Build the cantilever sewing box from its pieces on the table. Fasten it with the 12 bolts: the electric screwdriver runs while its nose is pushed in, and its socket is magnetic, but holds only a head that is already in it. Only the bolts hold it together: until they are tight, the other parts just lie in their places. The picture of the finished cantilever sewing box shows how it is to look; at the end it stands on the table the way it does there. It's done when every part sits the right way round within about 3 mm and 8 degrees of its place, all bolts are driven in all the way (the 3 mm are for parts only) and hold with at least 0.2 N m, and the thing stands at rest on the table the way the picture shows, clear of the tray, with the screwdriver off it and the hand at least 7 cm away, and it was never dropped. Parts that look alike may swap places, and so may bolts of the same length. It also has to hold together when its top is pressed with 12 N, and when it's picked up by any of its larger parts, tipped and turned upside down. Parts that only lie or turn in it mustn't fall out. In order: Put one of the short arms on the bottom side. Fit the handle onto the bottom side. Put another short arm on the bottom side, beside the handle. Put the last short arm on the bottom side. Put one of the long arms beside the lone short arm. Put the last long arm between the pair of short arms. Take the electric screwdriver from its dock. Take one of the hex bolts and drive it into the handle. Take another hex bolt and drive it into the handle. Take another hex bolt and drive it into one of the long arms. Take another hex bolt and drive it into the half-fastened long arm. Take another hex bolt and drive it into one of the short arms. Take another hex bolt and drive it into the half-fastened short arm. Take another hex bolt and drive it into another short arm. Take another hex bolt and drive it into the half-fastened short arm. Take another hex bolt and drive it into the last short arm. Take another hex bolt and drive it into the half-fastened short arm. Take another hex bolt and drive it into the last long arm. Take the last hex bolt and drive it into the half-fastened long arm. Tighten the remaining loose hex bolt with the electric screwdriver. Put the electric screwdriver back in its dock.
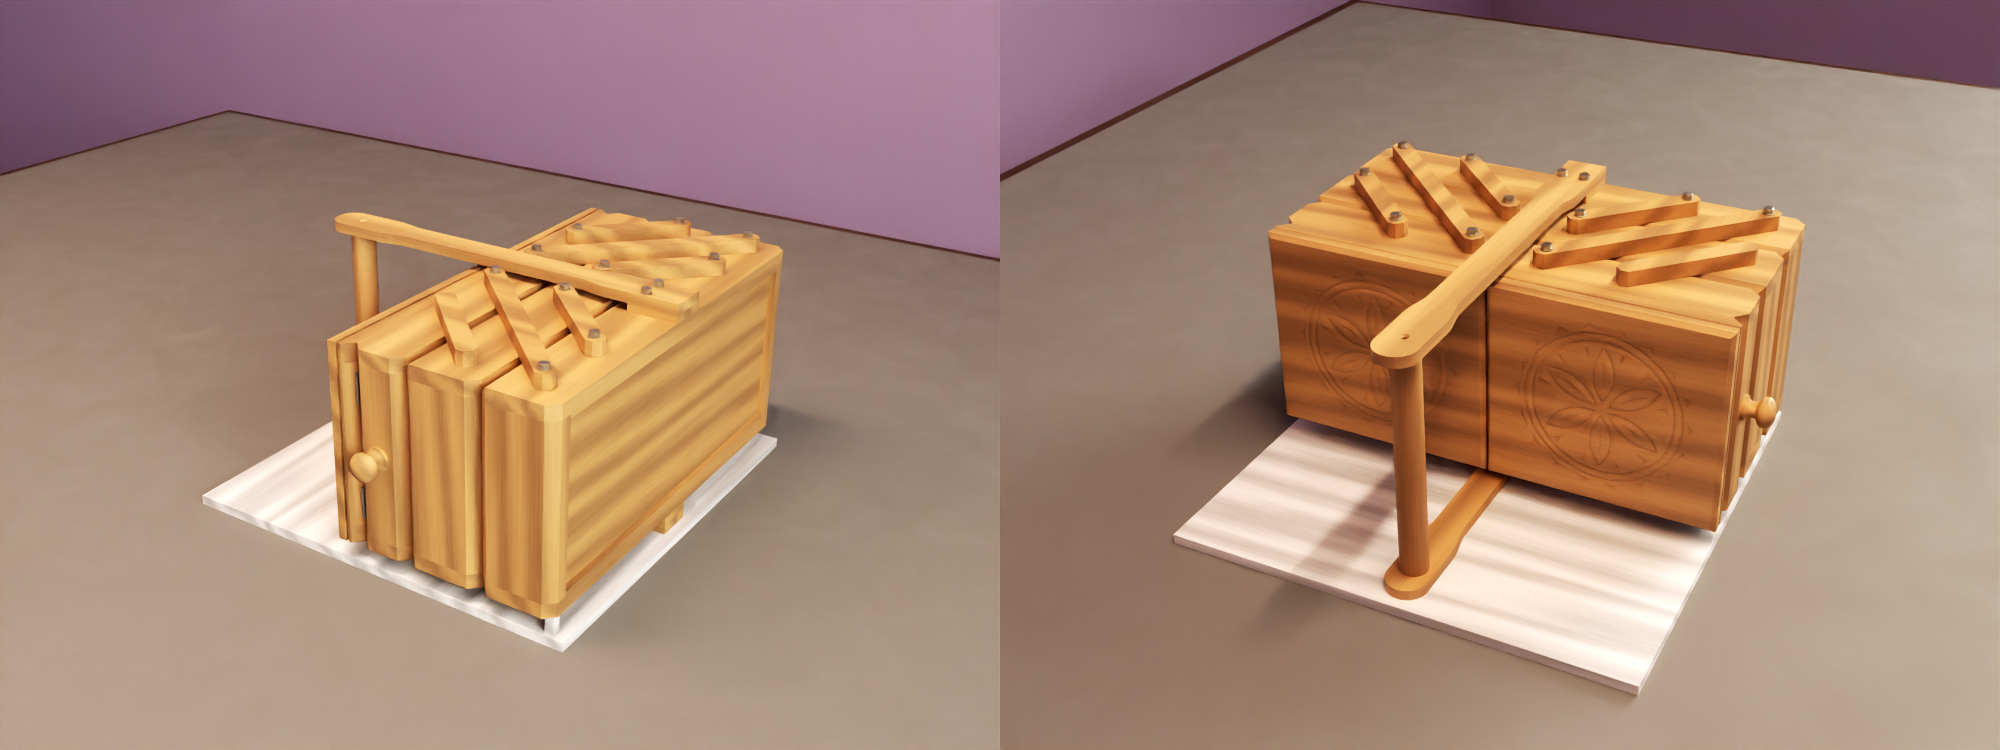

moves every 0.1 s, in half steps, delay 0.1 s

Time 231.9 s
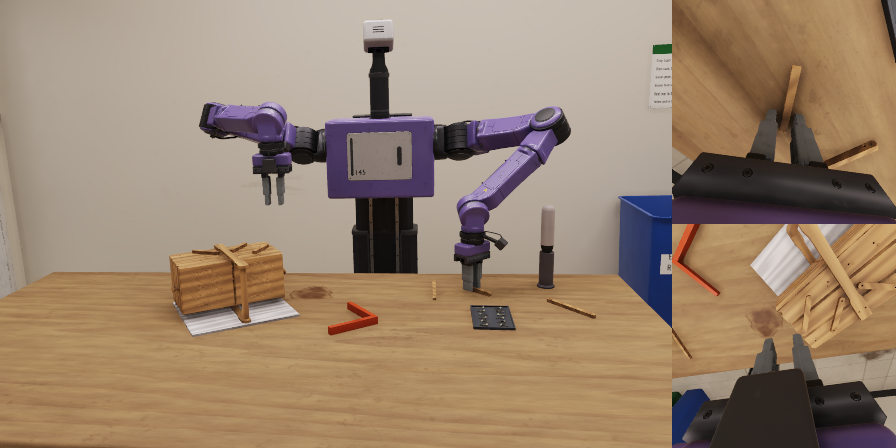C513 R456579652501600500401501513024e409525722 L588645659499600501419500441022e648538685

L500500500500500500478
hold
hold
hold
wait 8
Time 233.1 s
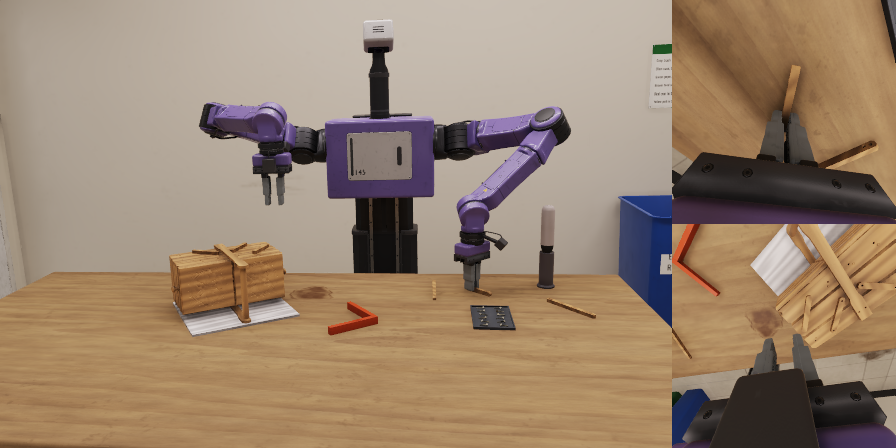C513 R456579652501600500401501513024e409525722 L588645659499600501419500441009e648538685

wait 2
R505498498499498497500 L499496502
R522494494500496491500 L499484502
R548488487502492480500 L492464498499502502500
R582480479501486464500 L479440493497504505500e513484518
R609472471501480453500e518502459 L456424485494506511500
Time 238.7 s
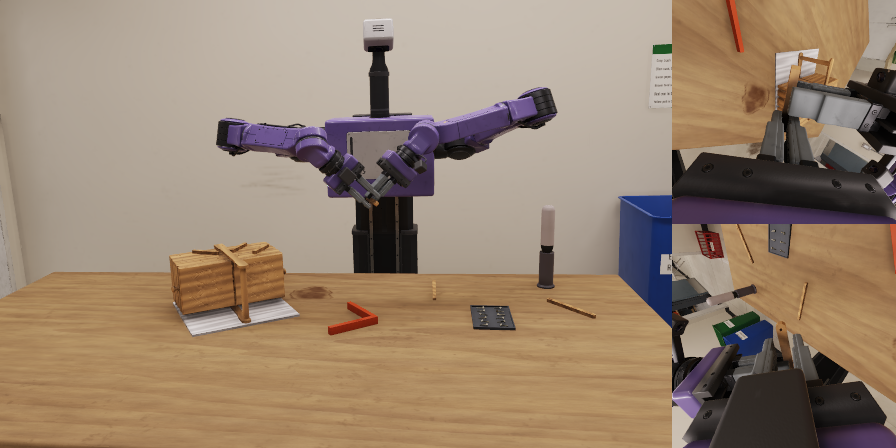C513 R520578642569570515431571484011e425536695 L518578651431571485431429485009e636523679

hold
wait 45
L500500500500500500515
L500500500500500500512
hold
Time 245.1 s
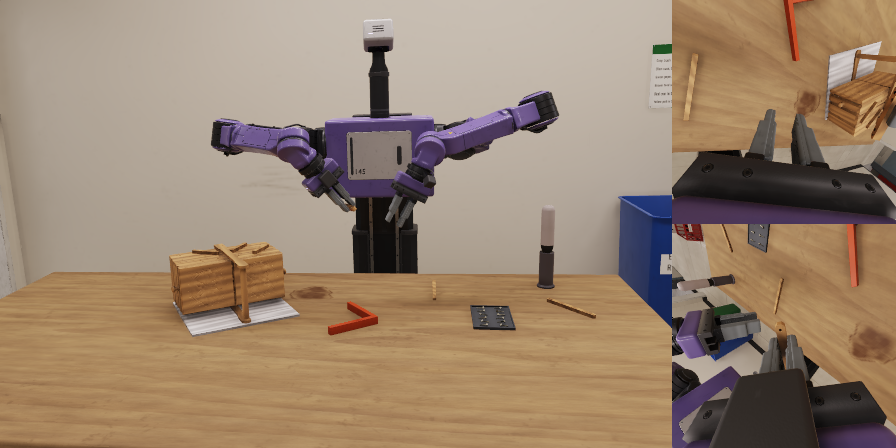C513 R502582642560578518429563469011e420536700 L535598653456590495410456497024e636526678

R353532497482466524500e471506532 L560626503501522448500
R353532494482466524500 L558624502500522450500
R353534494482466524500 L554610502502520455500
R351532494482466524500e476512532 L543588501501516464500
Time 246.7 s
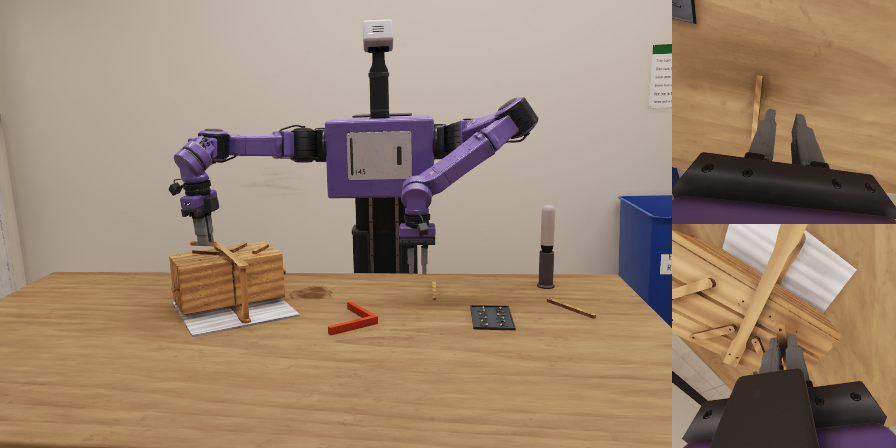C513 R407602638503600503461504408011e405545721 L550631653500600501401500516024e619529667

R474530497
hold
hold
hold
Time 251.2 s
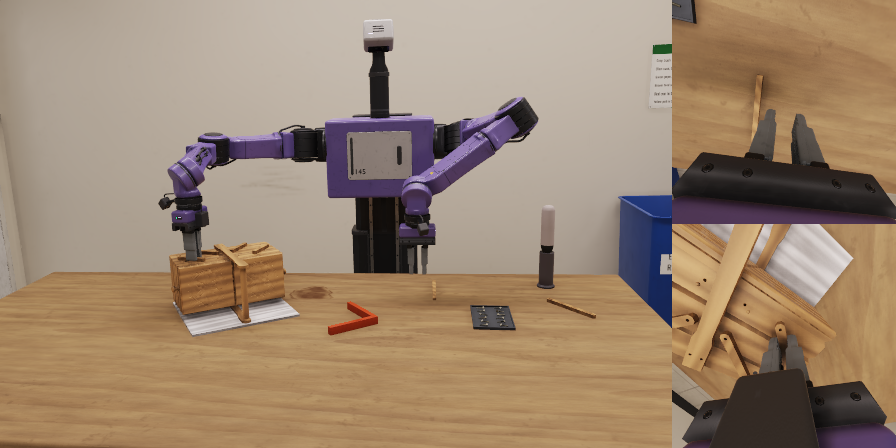C513 R403610637500600500464500407011e405547721 L550631653500600501401500516024e619529667

hold
hold
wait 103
R501504498500500500515 L501502498500500500503
R501504498500500500507 L508508498
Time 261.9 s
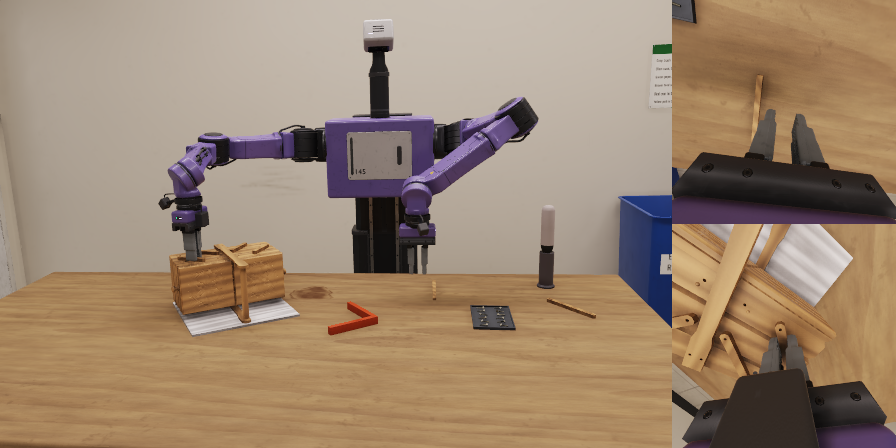C513 R403610637500600500464500407013e405547720 L550631653500600501401500516024e619530667

R500502500 L518516496
L536530492500500500495
L550542491
R502486501 L553550490e536532509
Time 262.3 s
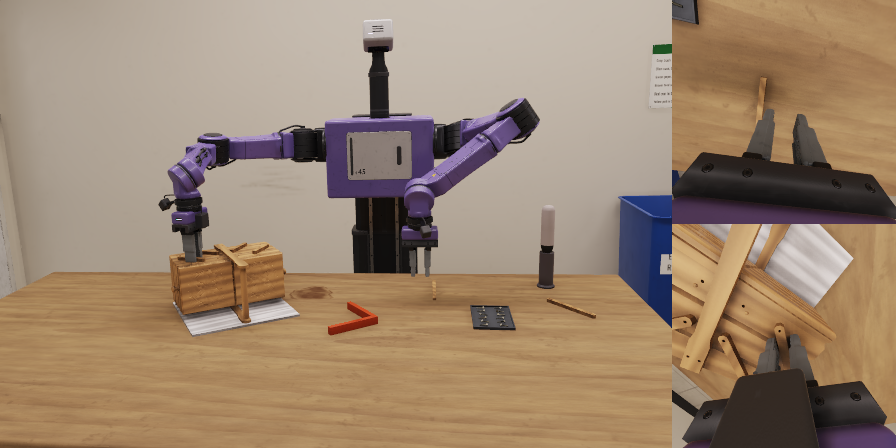C513 R403611637500600500464500407018e405547720 L552633653500600501401500515022e620531667

R500472500 L549552490
R500460500 L532546495
R500456500 L517540498
R500468500 L506530501
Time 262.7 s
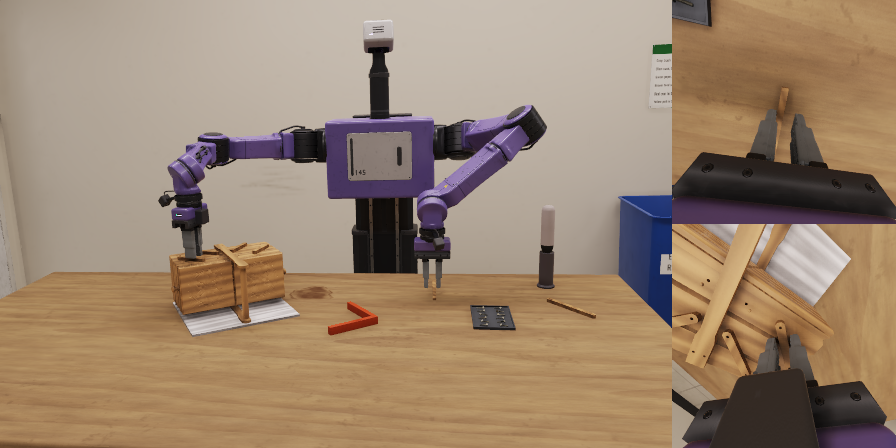C513 R403607637500600500464500407018e405547721 L560641651500600501401500516022e625535668

L502522501
L500514500
R500498500
hold
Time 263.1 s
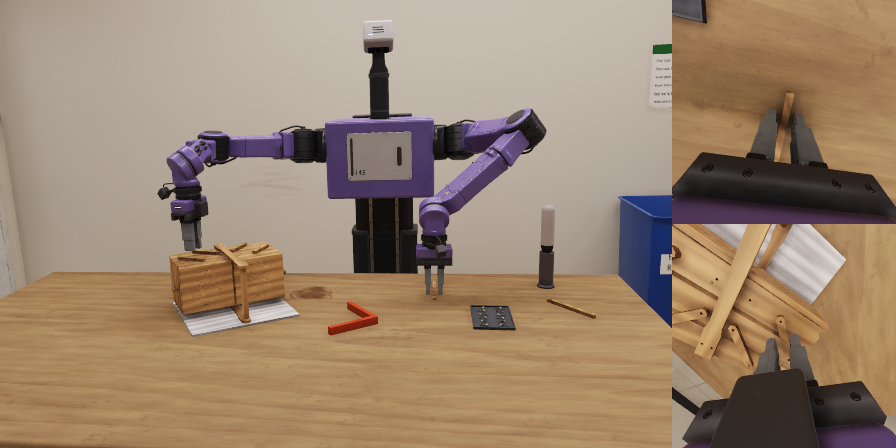C513 R403603637500600500464500407018e405545721 L561645651500600501401500516022e624538668

hold
L500500500500500500478
hold
hold
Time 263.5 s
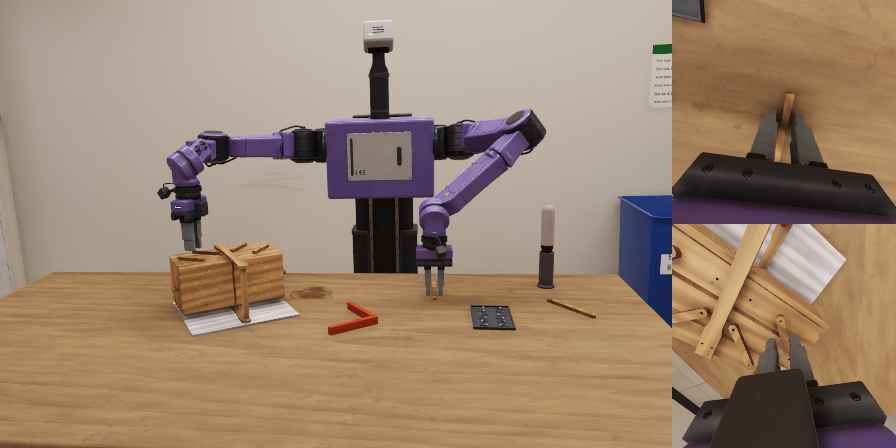C513 R403603637500600500464500407018e405545721 L561645651500600501401500516009e624538667

hold
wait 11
R502498501500502500506 L500496500
R520492502500508500500 L500486500
R542484502500516500500 L500470500
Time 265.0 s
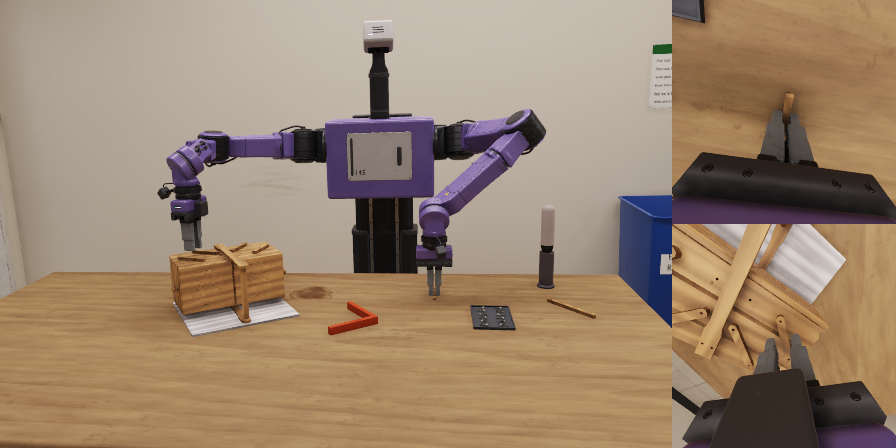C513 R403603637500600500464500407024e405545721 L561645651500600501401500516008e624538668

R575472505500530500500 L496452503508492498500
R601460507500542500500e501484498 L491438504520480493500e494472503
R621452507500550500500 L485434507536464488500
R630450508501554498500 L478436511548452483500
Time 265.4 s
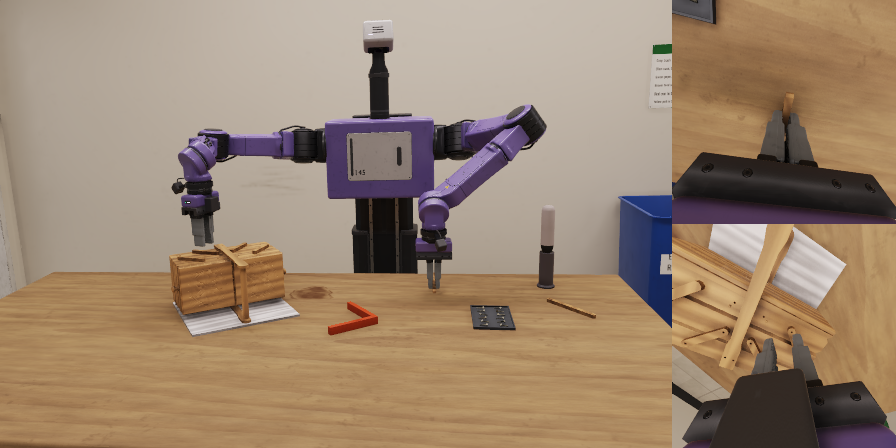C513 R413600637500600500451500413024e405543721 L560639651501600504401501512008e625534668

R633450507501554498500 L470438513555444482500
R634450509501554498500e518466471 L466438513560440483500
R634450509503556499500 L463436514561438481500
R636448510501556498500 L461434513561438481500
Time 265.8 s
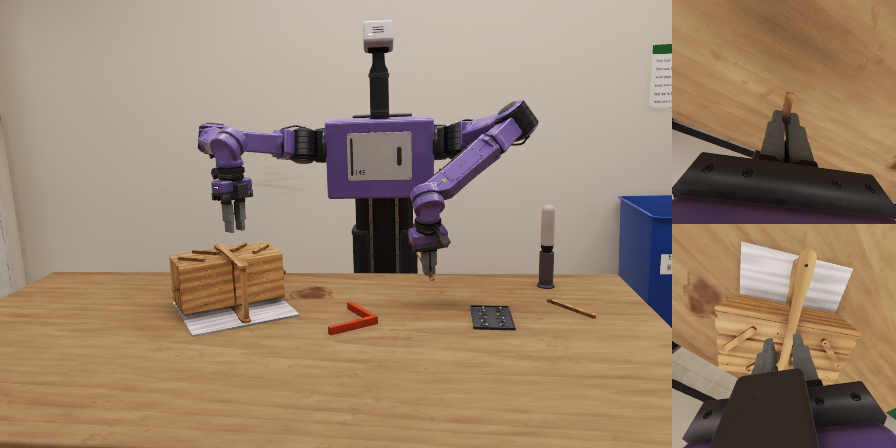C513 R434592638500600500428500431024e407539719 L557629653505595532402511485008e618531666

R637450509501556498500e535454457 L461434513561438481500
R637452509501554498500 L460436510561438481500
R637452509500554500500 L461436508561438481500
R635450508500556500500e556442451 L460436506561438481500e481524489
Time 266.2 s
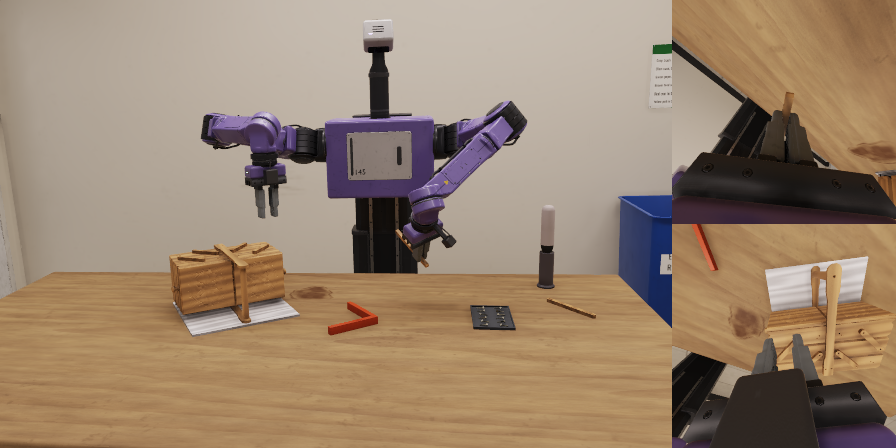C513 R458583640500600500409500459024e414529710 L550617655496576565416533457008e608533663

R634450509500556500500 L460436506561438481500
R634448509501556498500 L460436506561438481500
R634450509501556498500e576438457 L459434505561438481500
R634452509501556498500 L458434502561438481500
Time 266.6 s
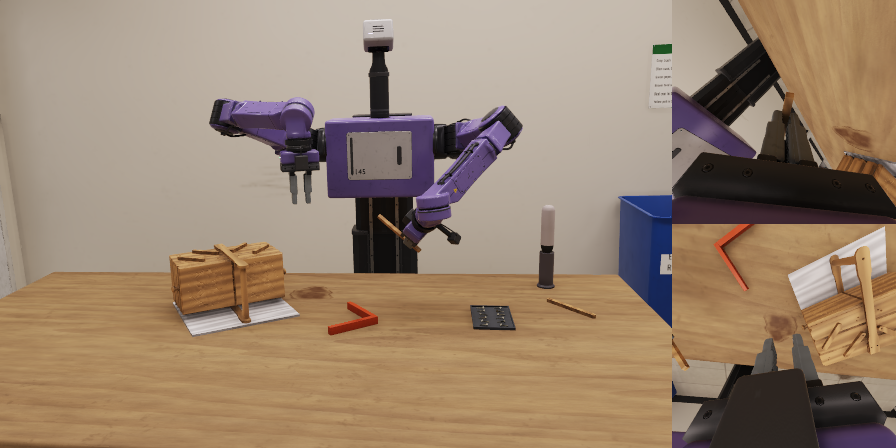C513 R477576641500600499401500485024e422521705 L544608656480556581435554447008e607535662

R634452509501556498500 L457434499561438481500
R634452509501554498500e598442471 L456436497561438481500
R635448508500554500500 L457436495561438481500
R630448508500552500500e606450481 L457434495561438481500
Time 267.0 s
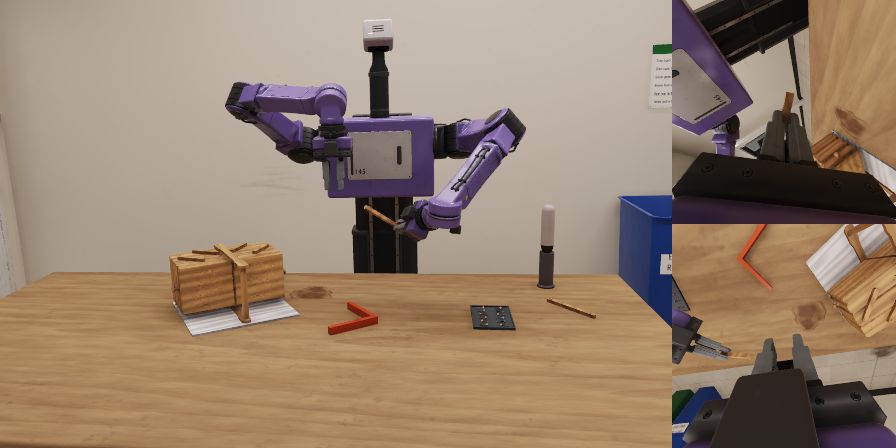C513 R498568642500600500401500516024e436511699 L537598656456531584460577450008e610537663

R613456507500546500500 L459434491561438481500
R586468506498536499500 L458436489561438481500
R552488506 L459438487559438480500
R526508503499510497500 L459442487556440481500
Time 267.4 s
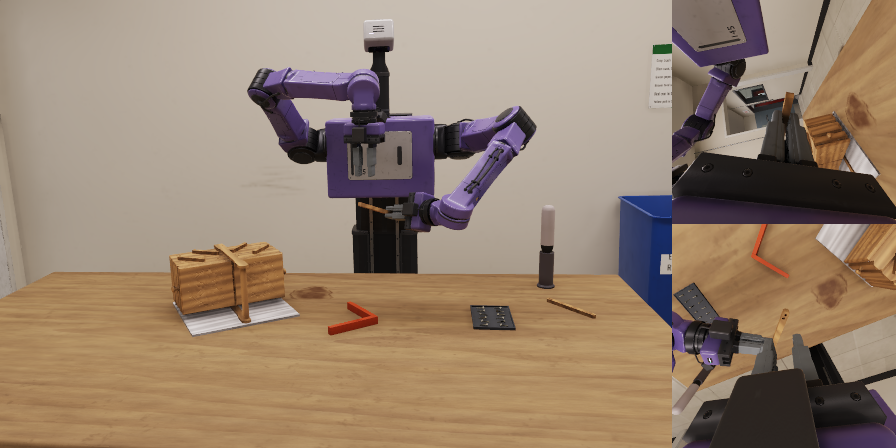C513 R517561643500600500409500542024e452503696 L530587655431511572484594470008e618535665

R508532502 L467452489547450485500
R500548500e492520486 L475464491536462488500
R498550499 L485480494522476494500
R500540500500500500500
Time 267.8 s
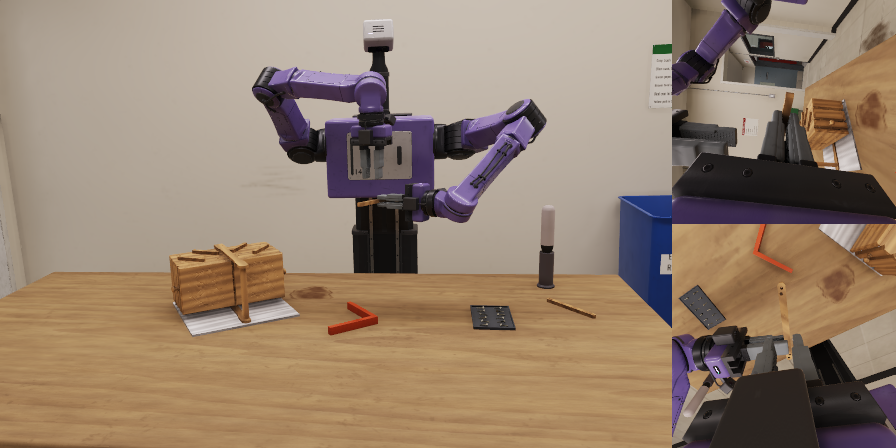C513 R520564644501600500411501546024e454504695 L525579653414501550498600495008e625531670

R500524500
hold
hold
hold
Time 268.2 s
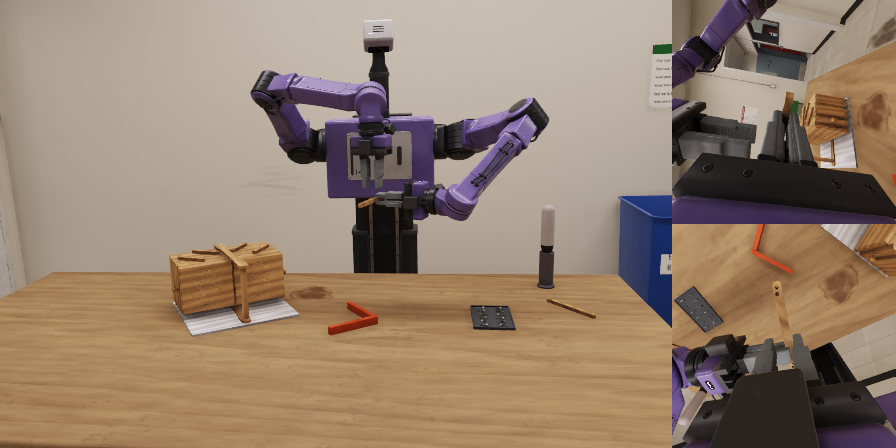C513 R520569643501600500411501546024e453505694 L524578652411500545500600499008e627530671

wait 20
R500494500
R502476501
R502448501
R502412501e511474517
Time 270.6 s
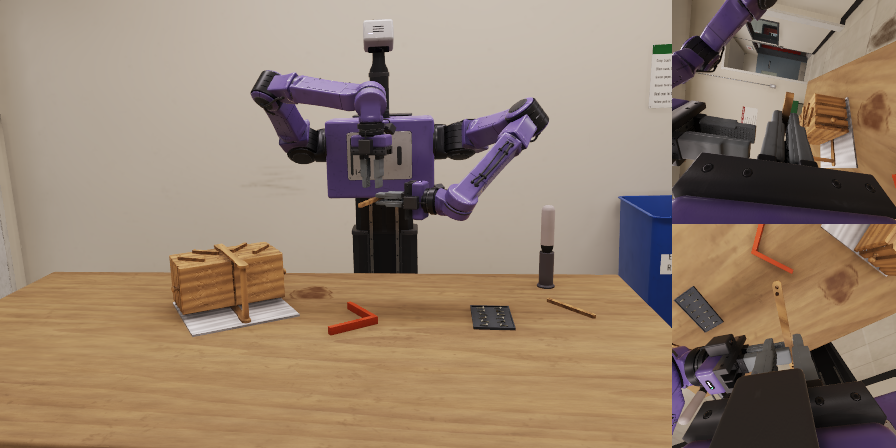C513 R520568643501600500411501546024e454505694 L524578652411500546500600499008e627530671

R502390501
R500394500
R500416500
R500448500
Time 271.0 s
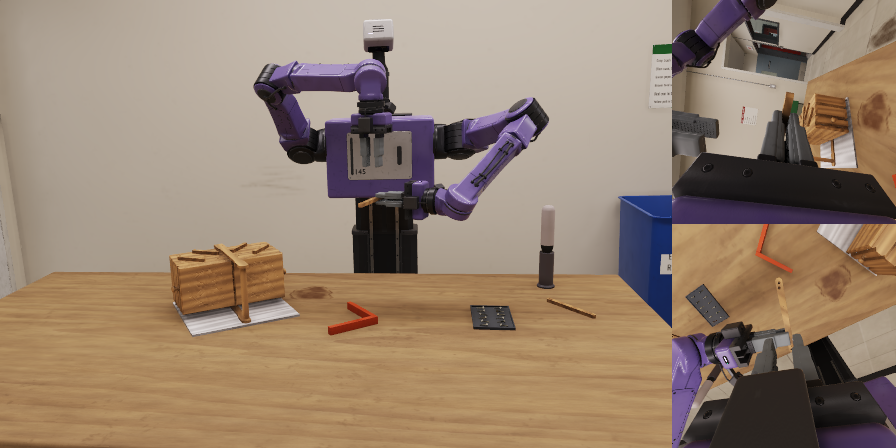C513 R520553643501600500411501546024e456500698 L524578653411500546500600499008e627530670

hold
hold
hold
hold
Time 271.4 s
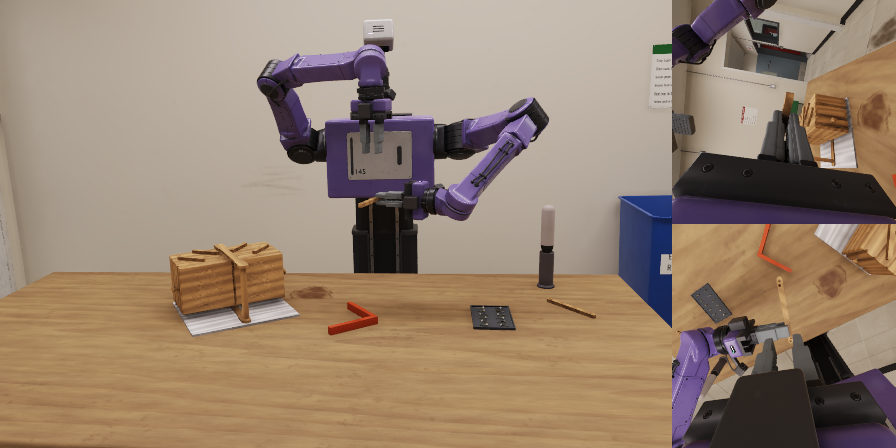C513 R520547643501600500411501546024e458498699 L524578653411500546500600499008e627530670

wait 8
R499502502500498500500 L500496500
R500510500500492500500e493512492 L500486500
R500524500500480500500 L500472500503500499500
R500546500500464500500 L499462497515500494500
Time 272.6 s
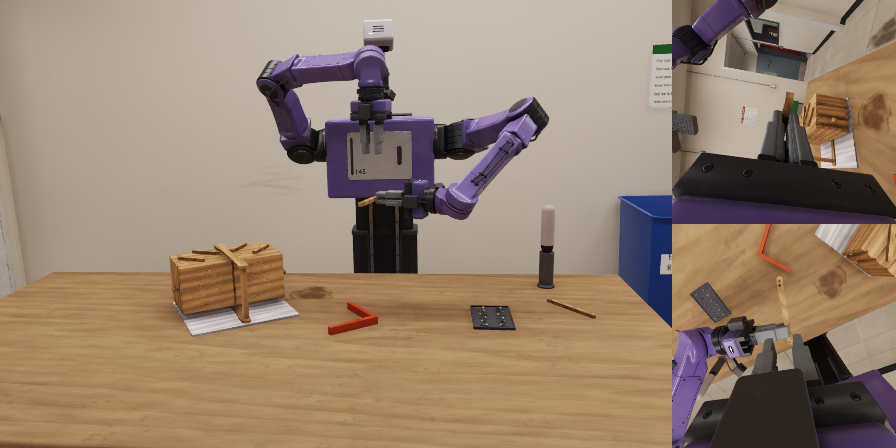C513 R520548643501600500409501542024e457500698 L524576652411500545500600499008e627530671

R500562500500450500500 L498458495527498488500
R499562502500450500500 L499470490546494478500
R499550502500460500500e480532478 L496486486562492470500
R499530502500476500500 L495498484571492466500
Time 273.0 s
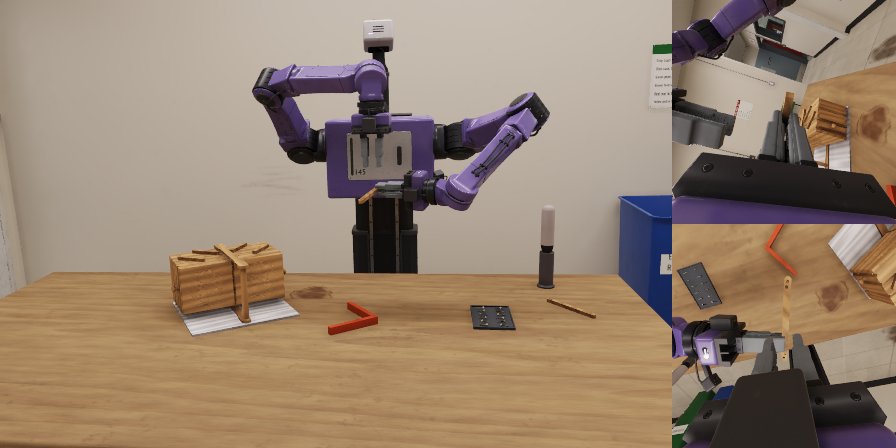C513 R520556643501600500402500520024e454503695 L523571651410500544508598516008e628527672

L495504484577492464500
L495506484578490465500
L495506484580490466500
L495508484580490466500
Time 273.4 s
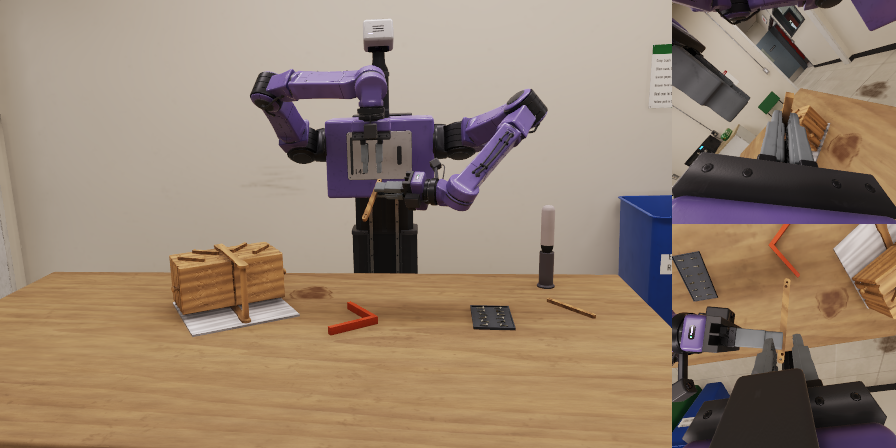C513 R520559644500600500401500513024e453506693 L523572649408500540524580555008e626525672

L493508483580490466500e483486498
R500500500 L493508483581490469500
L493508483581490469500
L495506484582490472500
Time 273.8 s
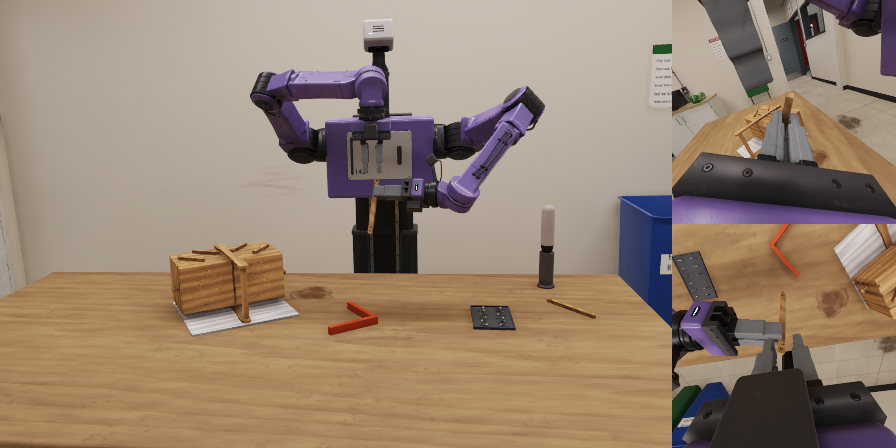C513 R520559644500600500401500513024e453506693 L522573646406500535531542585008e624523672

L495506484582490472500
L496506482583490473500
L496506482582490474500e486492497
L496508482582490474500
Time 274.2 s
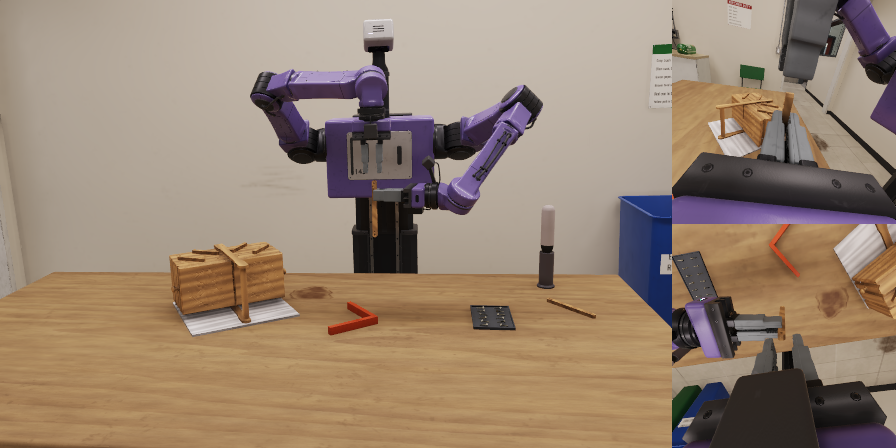C513 R521559644500600500401500513024e453506693 L521574643404500529529489595008e622522671

L495508484583490477500
L493506483583490477500
L495506484584490480500
L496506482584490480500
